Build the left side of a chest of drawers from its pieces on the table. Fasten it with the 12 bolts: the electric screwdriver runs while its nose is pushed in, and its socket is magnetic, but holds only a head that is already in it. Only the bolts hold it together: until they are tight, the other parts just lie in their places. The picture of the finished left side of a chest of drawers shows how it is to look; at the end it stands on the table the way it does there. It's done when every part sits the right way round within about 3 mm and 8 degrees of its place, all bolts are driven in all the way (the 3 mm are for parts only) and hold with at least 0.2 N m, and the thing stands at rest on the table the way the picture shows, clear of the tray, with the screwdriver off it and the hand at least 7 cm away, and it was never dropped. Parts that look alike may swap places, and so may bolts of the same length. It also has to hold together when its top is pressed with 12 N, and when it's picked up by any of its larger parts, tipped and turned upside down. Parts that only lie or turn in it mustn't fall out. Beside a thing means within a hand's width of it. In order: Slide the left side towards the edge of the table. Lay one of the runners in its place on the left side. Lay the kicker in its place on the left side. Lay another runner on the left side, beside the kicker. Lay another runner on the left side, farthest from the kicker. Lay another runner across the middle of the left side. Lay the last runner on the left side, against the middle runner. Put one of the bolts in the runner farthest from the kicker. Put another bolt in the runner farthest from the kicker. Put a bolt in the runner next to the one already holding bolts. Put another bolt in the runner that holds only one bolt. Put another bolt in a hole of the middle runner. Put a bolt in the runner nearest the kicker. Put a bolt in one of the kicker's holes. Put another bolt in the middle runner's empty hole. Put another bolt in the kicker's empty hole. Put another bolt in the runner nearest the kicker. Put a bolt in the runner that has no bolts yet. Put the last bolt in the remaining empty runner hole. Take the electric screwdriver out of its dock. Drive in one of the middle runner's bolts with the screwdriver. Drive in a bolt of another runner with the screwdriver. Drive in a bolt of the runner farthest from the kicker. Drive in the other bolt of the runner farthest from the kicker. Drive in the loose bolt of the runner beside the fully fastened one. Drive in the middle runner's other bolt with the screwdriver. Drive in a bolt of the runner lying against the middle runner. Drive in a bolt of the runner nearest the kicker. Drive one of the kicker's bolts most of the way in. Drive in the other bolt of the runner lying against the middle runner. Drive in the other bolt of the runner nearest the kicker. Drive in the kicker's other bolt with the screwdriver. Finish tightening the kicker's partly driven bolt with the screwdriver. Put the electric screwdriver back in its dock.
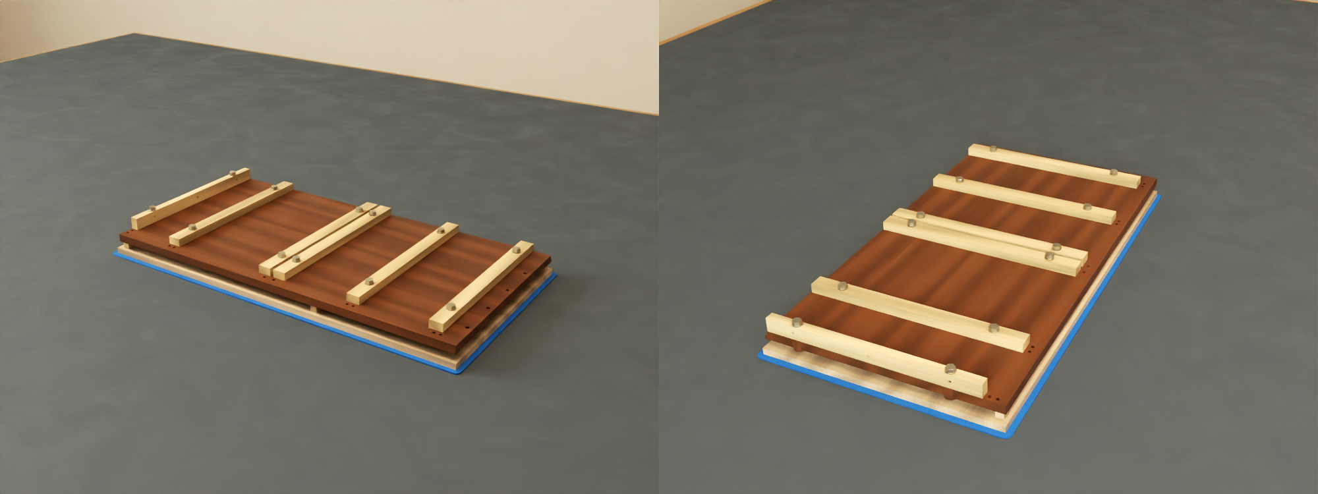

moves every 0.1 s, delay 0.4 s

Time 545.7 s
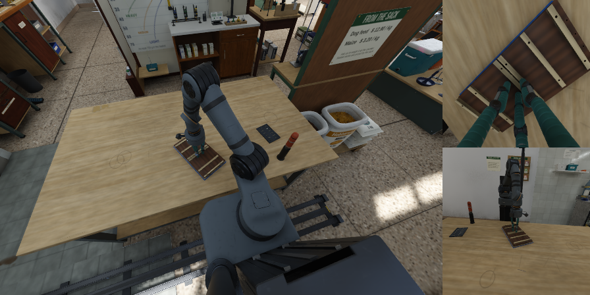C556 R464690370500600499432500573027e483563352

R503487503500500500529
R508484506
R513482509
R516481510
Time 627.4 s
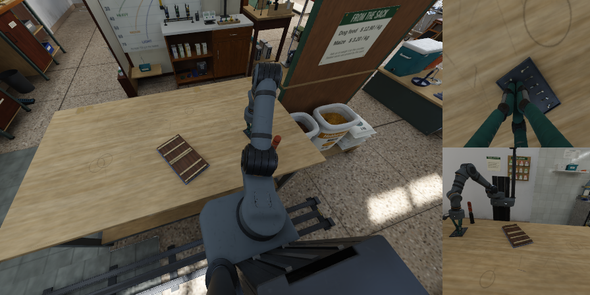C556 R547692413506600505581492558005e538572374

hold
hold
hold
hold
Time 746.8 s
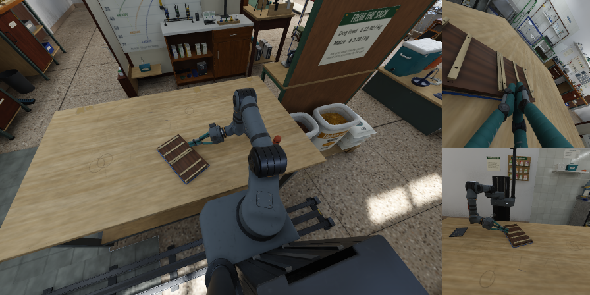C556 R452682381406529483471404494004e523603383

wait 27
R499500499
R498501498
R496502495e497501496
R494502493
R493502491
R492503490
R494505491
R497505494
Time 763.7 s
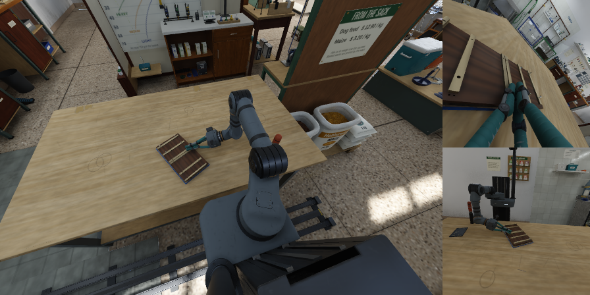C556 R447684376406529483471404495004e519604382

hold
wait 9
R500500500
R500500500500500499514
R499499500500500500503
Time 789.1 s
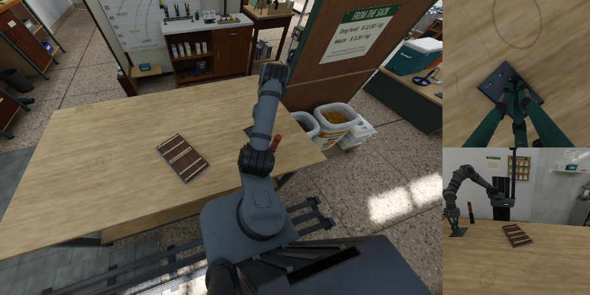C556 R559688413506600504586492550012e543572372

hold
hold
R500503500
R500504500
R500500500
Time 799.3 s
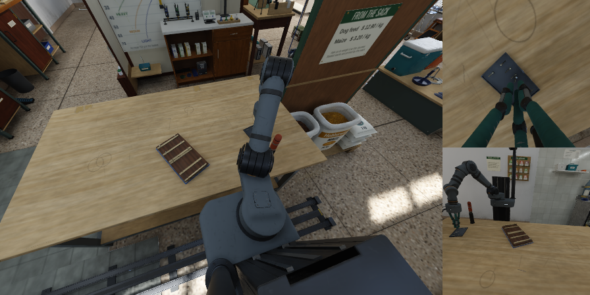C556 R559680407506600504587492549012e542564366

hold
R500500500
hold
hold
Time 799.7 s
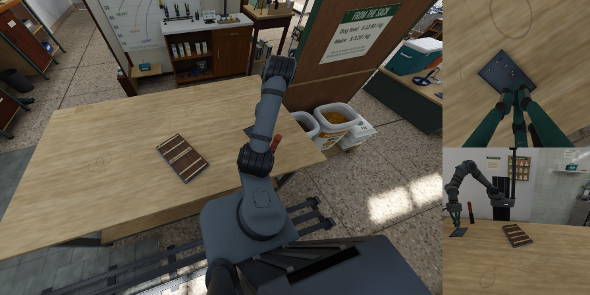C556 R560680406507600504587492549012e543563365

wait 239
R500499500
R500495499500497500500
R501491497499491500500
R501491496498481500500
R500494496497471500500
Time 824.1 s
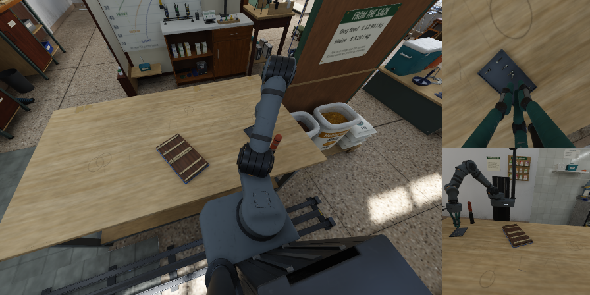C556 R560680406507600504587492549012e543563365

R499497495497463501500
R499498495497460501500
R500498495497459501500
R500499496498458501500
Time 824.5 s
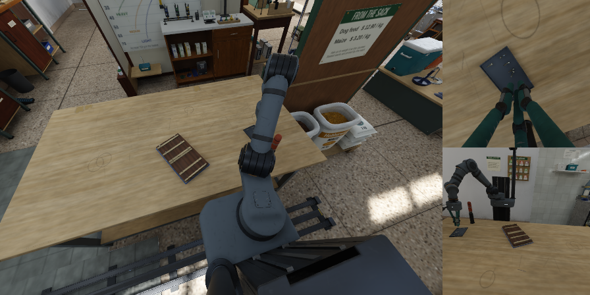C556 R560676405506600503571494571012e544561363

R500500496498458502500
R500500496498458502500
R500500496498459502500
R500500495498459501500
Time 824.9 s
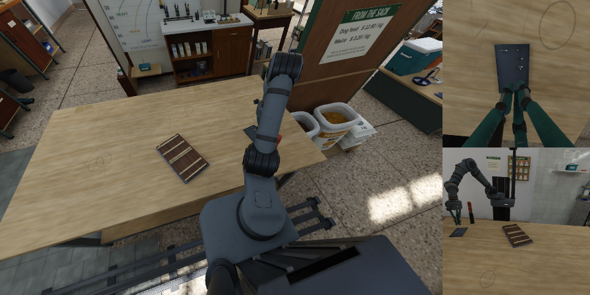C556 R560676403503600502517497598012e546559362

R500500495499459502500
R499501496499458502500
R500501496500458503500
R500501496500458503500
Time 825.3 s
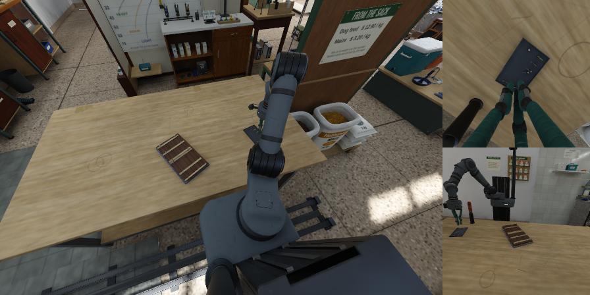C556 R560676401501600500457500590012e549559361

R500501496500458503500
R500501495500459502500
R500502495500459503500
R499502495500459503500
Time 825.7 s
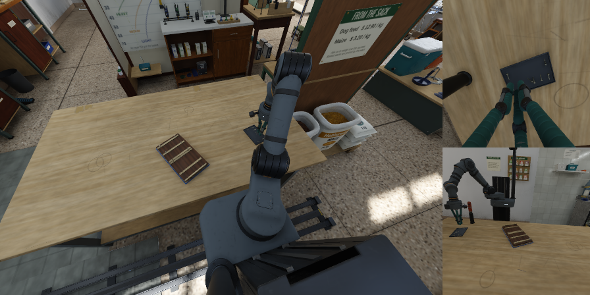C556 R559676399497600499409498541012e552559361

R499502496501461503500
R499503496501465503500
R500507496501475502500
R500509497501485501500
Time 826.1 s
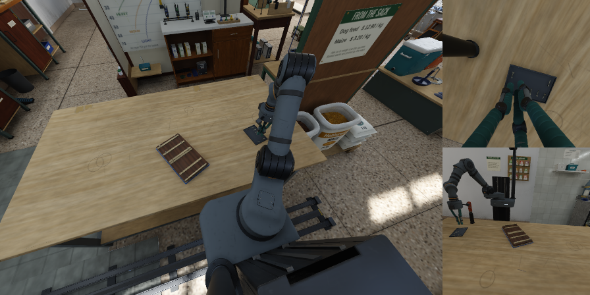C556 R559677397495600497401495489012e554559360

R499506499500493501500
R500502500
hold
hold
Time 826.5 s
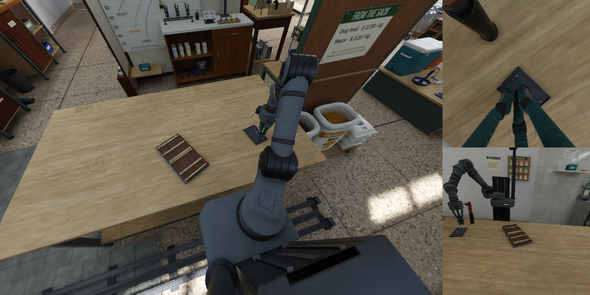C556 R559679395494600497413493452012e556560361

hold
hold
hold
hold
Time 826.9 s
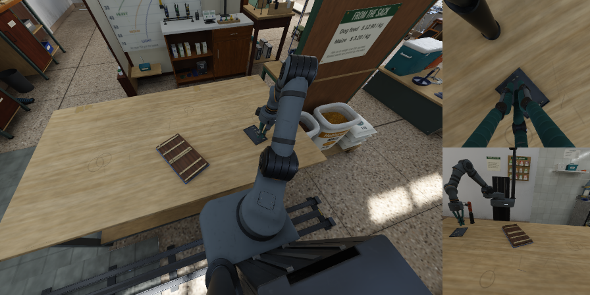C556 R559680395493600496414492450012e556561361

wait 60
R500500500500500500496
R499502495501497499500
R499505489502493497500
R498509482503490496500
R497513478503489496500
R497515482502492497500
R498514490501496498500
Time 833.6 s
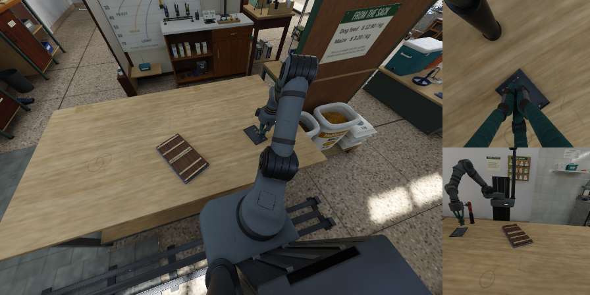C556 R559681393495600497416495446006e555560360

R499509496
hold
hold
hold
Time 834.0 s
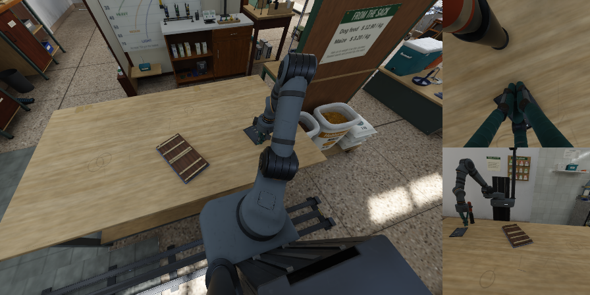C556 R558687386500600501423501436006e554560360

hold
hold
hold
hold
hold
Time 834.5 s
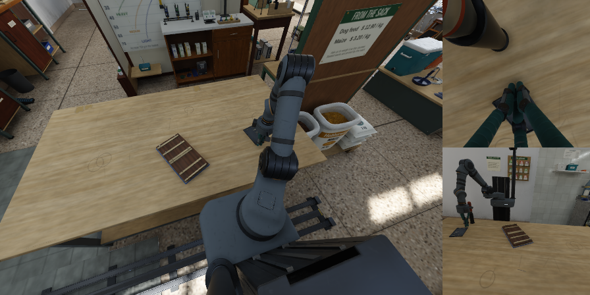C556 R558688386500600501423500436006e554560361

R500502500
R500504500
R501505501
R501504501
hold
R500500500
hold
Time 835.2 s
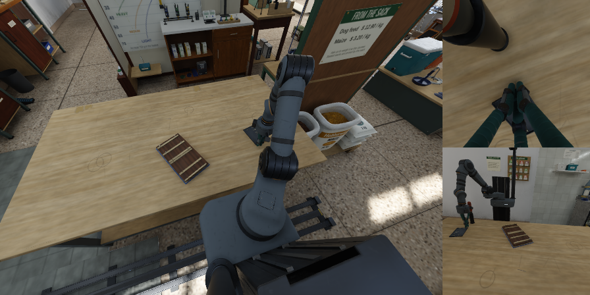C556 R558689386500600501423500436006e554561362

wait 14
R499500499
hold
R499500500
R499500502
R499500503
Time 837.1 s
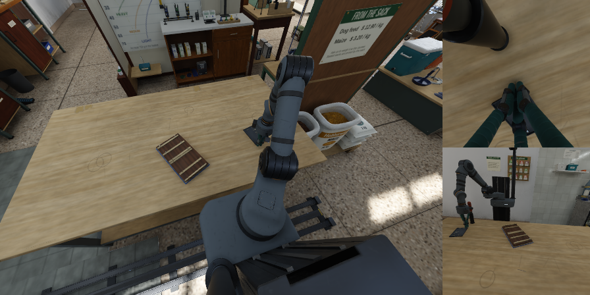C556 R558689386500600501423500436006e554561362

R499500503
R499500504
R499500504
R499500504
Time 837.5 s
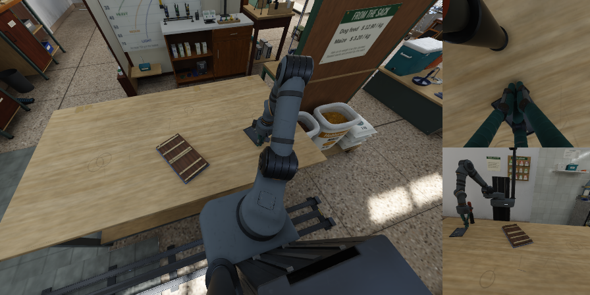C556 R558689386500600500423500436006e554562362

R500500503
R500500503
R499500504
R499499503
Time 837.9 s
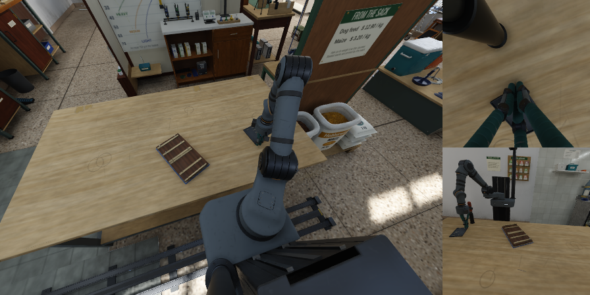C556 R557689388500600500423500436006e553562363

R500496500500500500506
R501492500500502500500
R502487501500504501500
R502486506499512502500
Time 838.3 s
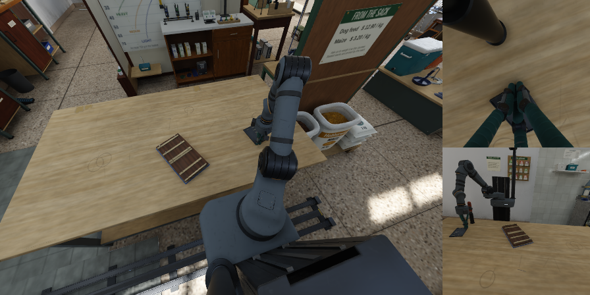C556 R557689389500600500423500436006e553562363

R504486511499522503500
R504489514499527503500
R504492513499528504500
R503495511498526504500
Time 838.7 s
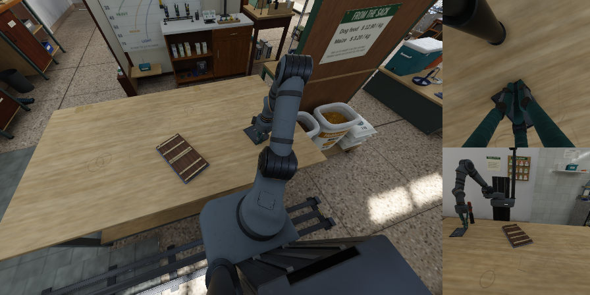C556 R557685390499600500420500440012e553560361

R503497508498520503500
R501499504499511501500
R500500501500504500500
R500500500
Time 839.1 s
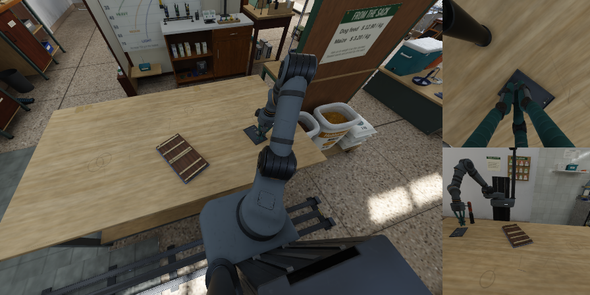C556 R559681395494600500403494476012e556560361

hold
hold
hold
hold
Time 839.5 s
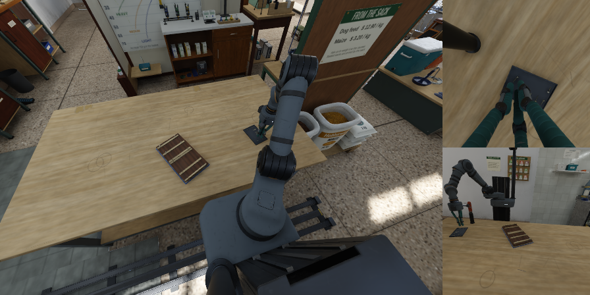C556 R560680397492600499401492490012e556561361

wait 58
R499501500500499500500
R497503498500495500500
R494507497500491500500
R492513496500488500500
R492517496500489500500
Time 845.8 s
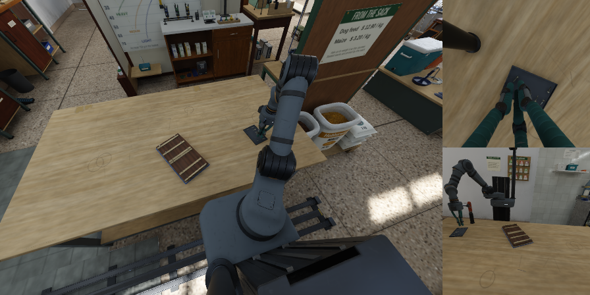C556 R559680397492600499401492490012e556561361

R496515498500494500500
R498510499
hold
R500501500
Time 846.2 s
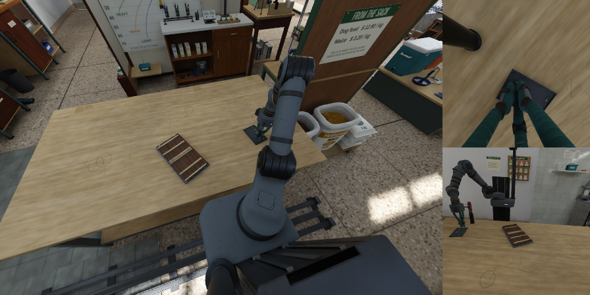C556 R557685395492600498404492475012e555563364

hold
hold
hold
hold
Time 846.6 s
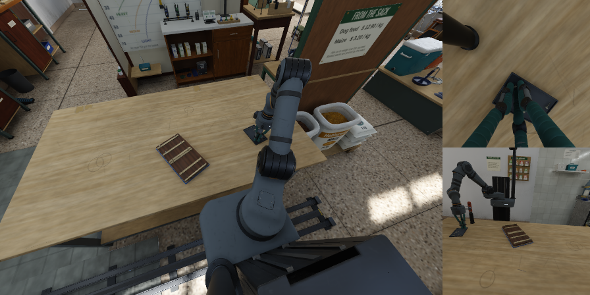C556 R556688395492600498404492473012e555565365

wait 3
R501501500
R501502500
R501504501
R501504501
R500504501
R500504500
R501504500
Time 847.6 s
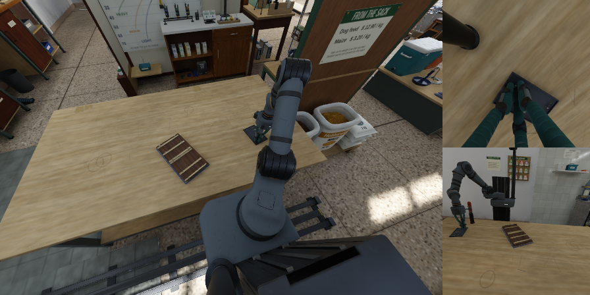C556 R556688395492600498404492473012e555565366

R500500500
hold
hold
hold
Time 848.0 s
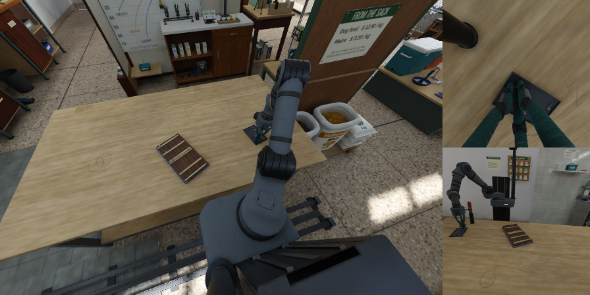C556 R557690396493600498404492473012e556566367

hold
hold
hold
hold
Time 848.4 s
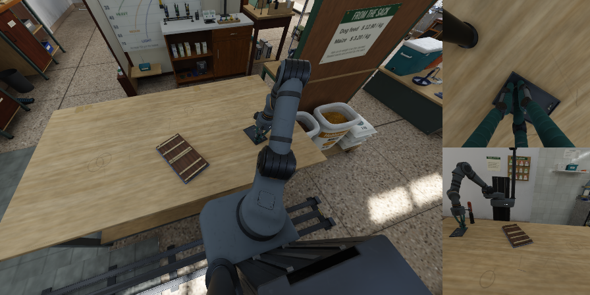C556 R557690395492600498404492473012e556566366

hold
hold
R500500500500499500488
hold
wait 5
